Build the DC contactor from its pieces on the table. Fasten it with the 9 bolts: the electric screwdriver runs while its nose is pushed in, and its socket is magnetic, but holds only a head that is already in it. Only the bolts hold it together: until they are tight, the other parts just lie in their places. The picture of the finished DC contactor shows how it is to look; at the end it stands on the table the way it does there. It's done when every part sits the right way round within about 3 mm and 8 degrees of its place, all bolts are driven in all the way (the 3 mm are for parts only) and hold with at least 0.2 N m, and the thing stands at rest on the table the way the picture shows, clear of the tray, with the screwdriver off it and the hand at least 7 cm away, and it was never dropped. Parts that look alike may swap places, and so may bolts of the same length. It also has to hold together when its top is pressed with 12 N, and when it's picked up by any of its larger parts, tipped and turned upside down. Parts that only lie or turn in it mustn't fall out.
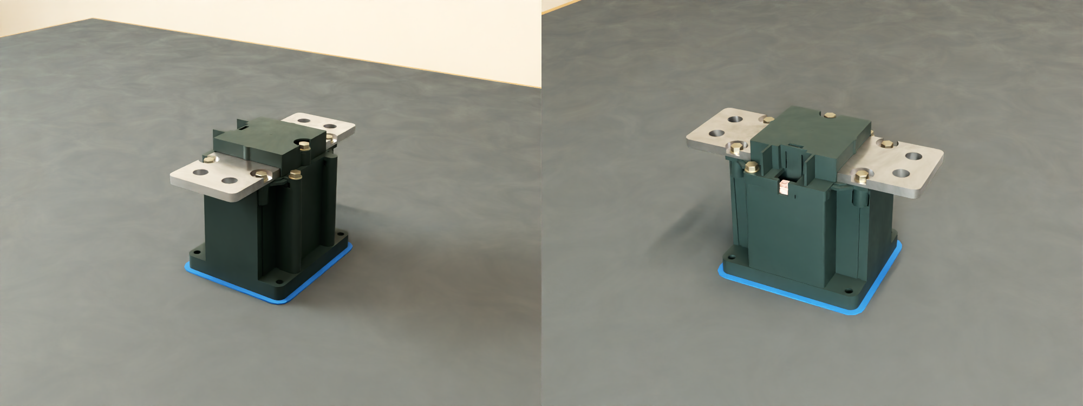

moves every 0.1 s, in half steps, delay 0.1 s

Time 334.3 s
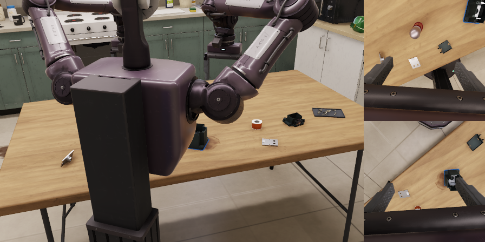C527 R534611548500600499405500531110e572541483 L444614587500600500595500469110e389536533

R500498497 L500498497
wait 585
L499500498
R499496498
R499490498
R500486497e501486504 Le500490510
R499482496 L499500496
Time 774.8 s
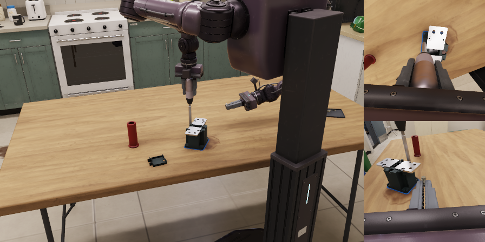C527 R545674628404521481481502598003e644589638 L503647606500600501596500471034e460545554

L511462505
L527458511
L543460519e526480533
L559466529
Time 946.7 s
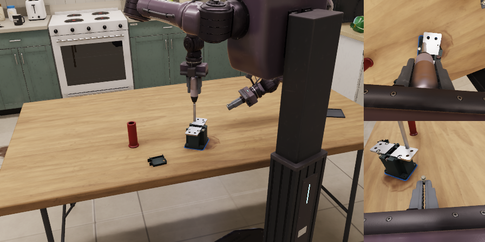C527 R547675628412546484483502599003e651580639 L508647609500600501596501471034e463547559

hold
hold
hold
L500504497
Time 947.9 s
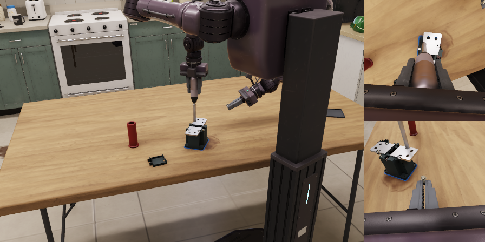C527 R547675628412546484483502599003e651580639 L508647609500600502596501471034e463547558

hold
hold
hold
hold
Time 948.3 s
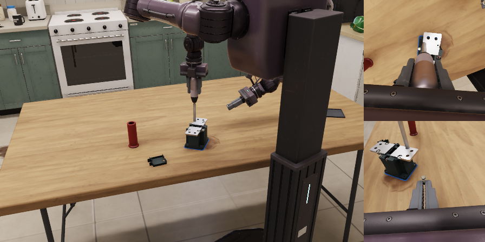C527 R547675628412546484483502599003e651580639 L508647609499600501596501471034e463547559

L499504496
hold
hold
hold
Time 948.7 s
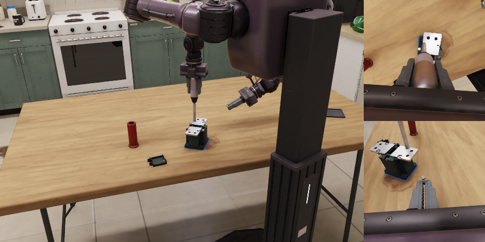C527 R547675628412546484483502599003e651580639 L508647609500600501596501471034e463547558

hold
hold
hold
hold
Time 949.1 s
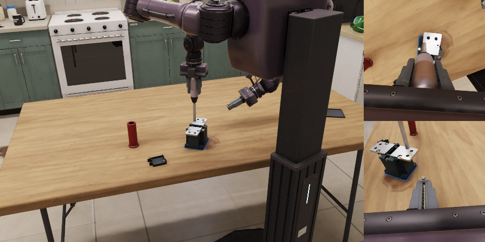C527 R547675628412546484483502599003e651580639 L508647609500600502596501471034e463547558

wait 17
L500500497
L502496499
L500486497
L502476496
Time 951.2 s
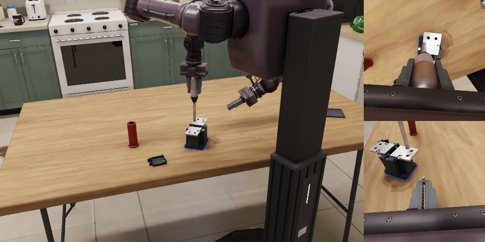C527 R546675628412546484483502599003e651580639 L508647609499600501596501471034e463547559

L508462501
L521458505
R500498497 L540458516e528468529
L556460524e544458542
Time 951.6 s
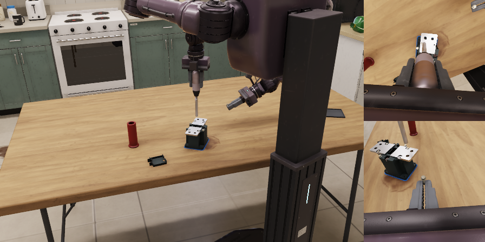C527 R546675628412546484483502599003e652580639 L511639610500600502596500471034e463544559

L568464531
L575468533499500498500e562466550
L574472536e569466550
L572476537
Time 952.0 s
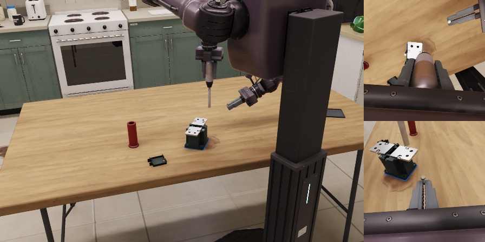C527 R547675628412546484483502599003e652580639 L527632618500600501596500471034e475535569

L570480537
L563486534
L550496526
L538500515e539502521
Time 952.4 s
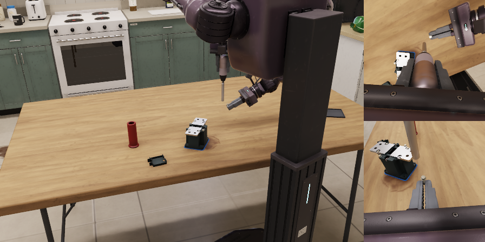C527 R547675628412546484483502599003e652580639 L542629626501600500596500471034e488534578

L523500508
L512498504
hold
hold
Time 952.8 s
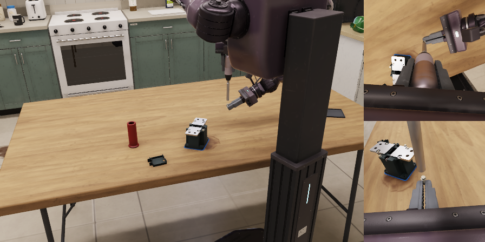C527 R546675628412546484483502599003e651580639 L547630628501600501596500471034e494535581

hold
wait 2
L499496496500498500500
hold
L499496496500500500500
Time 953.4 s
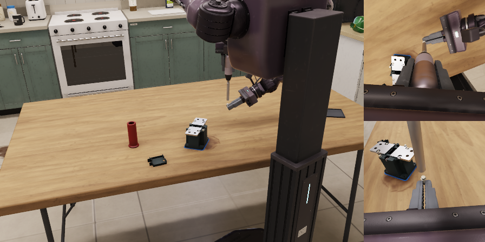C527 R546675628412546484483502599003e651580639 L547629628501600501596500472034e494535581

hold
hold
L500498497
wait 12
L498500497
L498506497
L499510498
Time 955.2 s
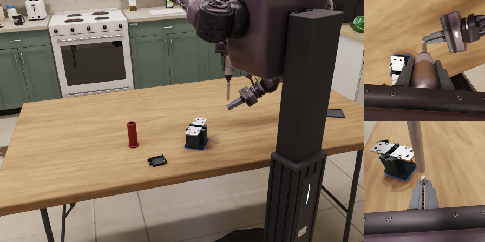C527 R546675628412546484483502599003e651580639 L547630628501600501596500471034e494535581

L499512498
L500510497
L499508496
L498504497
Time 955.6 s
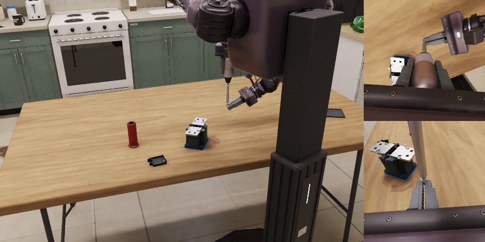C527 R546675628412546484483502599003e651580639 L547633629501600501596500471034e495537581

hold
hold
L499496498
hold
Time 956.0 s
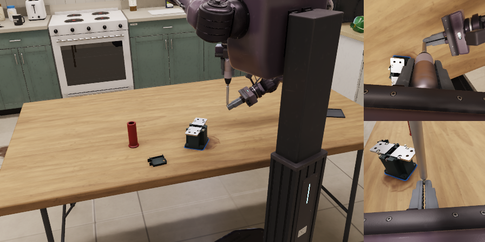C527 R546675628412546484483502599003e651580639 L546634629501600501596500471034e495537581

L499498496
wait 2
L502496496
hold
L503498498
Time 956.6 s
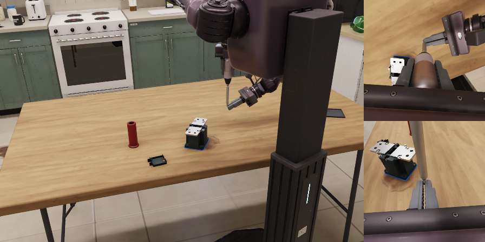C527 R546675628412546484483502599003e651580639 L546634629501600501596500471034e495537582

L502498499
L499498498500510500500
L498498497500526500500
L497498495500536500500
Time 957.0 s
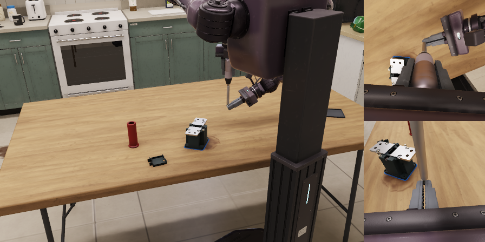C527 R547675628413546484483502599003e651580639 L547634629501600500595500468034e495537582

L497498495500538500500
R500496497 L499498496500536500500e510486500
L499500496500536500500
L500500497500538500500
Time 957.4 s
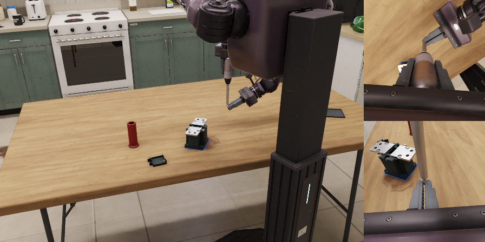C527 R547675628413546484483502599003e651580639 L546634629501600500582499443034e496535581

R499496498501500502500 L499500496500538500500
L499498496501538502500
L500498497501538502500
L500500497500536500500e513488501
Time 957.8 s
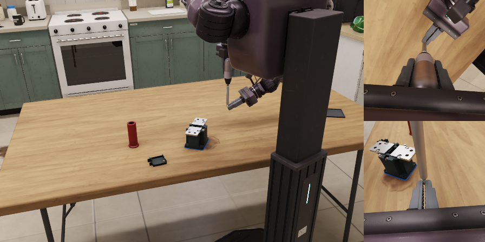C527 R546675628412546484483501599003e651580639 L546634629501600500562499422034e497532581

L500500497500536500500
L499498496500536500500
L501500494500536500500
L501500494500538500500
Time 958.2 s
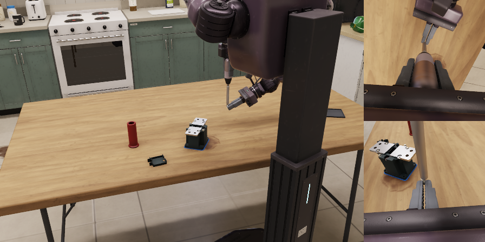C527 R546675628412546484483501599003e651580639 L547634629501600499538499407034e499530581

L499500496500538500500
L498500497500538500500e514488500
L498502497500536500500
L499500496501526502500
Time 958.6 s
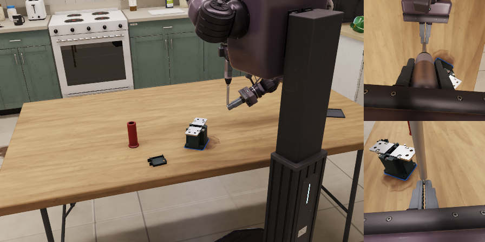C527 R546675628413546484483501599003e651580639 L547634629501600499509499400034e501527581

L500500497503512500500
hold
hold
hold
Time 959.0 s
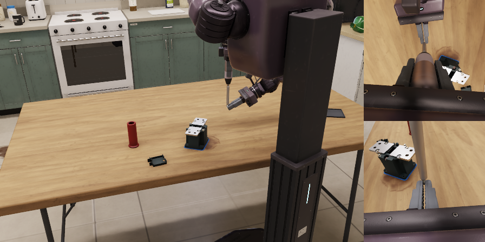C527 R546675628413546485483501599003e651580639 L547634629501600499496499400034e502526580

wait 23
L499494498
L500492497
L499494496
L498496494
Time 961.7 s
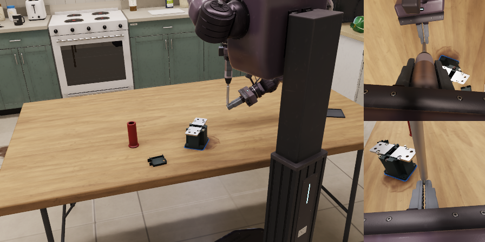C527 R546674628412545484483501599003e651580639 L547634629501600500497500400034e502525580

hold
L499500496
L498500497
hold
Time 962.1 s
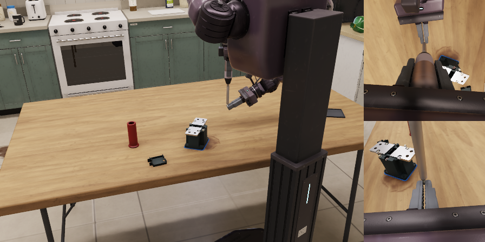C527 R546675628412546484483501599003e652580639 L547634628501600500497500400034e501525580

L499498496
L501496494
L502496496
L502496499
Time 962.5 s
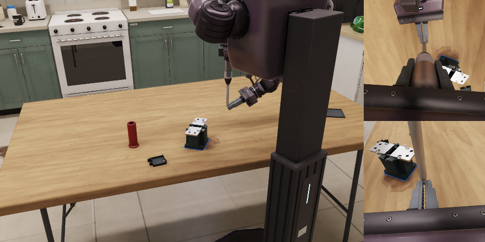C527 R546675628412545484483501599003e652580639 L546634628501600500497500400034e501525580

L500496500
hold
L496498498
L498498497500494500500
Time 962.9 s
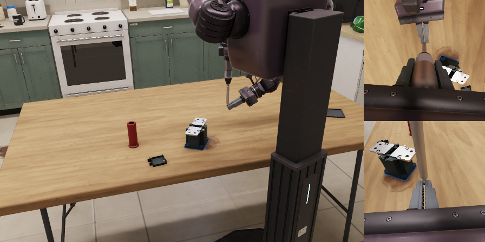C527 R547675628412545484483501599003e652580639 L547634629501600500497500400034e502526580

L499496496500480500500
L499496496500468500500
L501498494500464500500
L502498496500464500500
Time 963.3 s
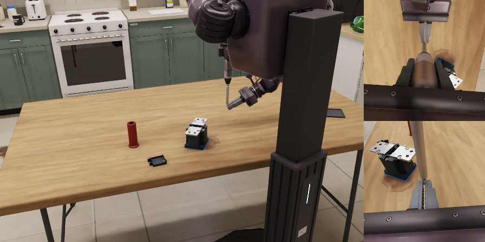C527 R546675628412545484483501599003e652580639 L546634628501600500515500401034e500527580

L500498497500464500500e500510503
L498498497500462500500
L498496497500462500500
L498496497500462500500
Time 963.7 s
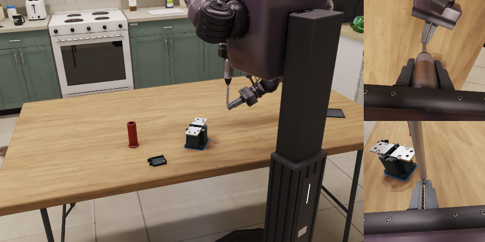C527 R546675628412545484483501599003e652580639 L546634628501600500542499409034e499529581

L499498496500462500500
L499498496500464500500
L500496497500464500500
L500498497500464500500e500508503
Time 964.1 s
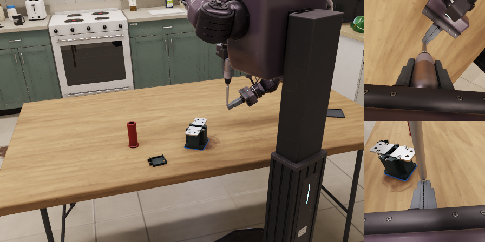C527 R546675628412545484483501599001e652580639 L546634629501600500566499425034e497533581

L499498496500464500500
L499498496500462500500
L499498496500462500500
L498496497501464502500
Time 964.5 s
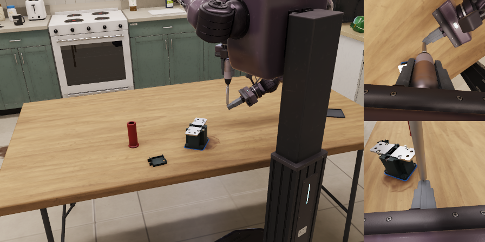C527 R546675628412545484483501599000e652580639 L546634629501600500585499448034e496535581

L498496497500464500500
L498498497500468500500
L499498496500482500500
L499496496500494500500
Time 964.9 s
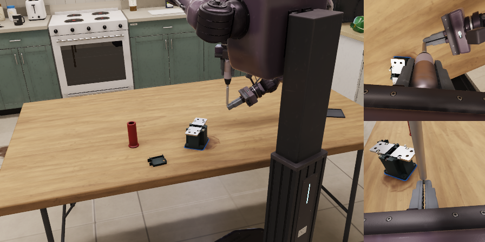C527 R546675628412545484483501599002e652580639 L546635629501600500595499470034e494538581

hold
hold
hold
L499498496
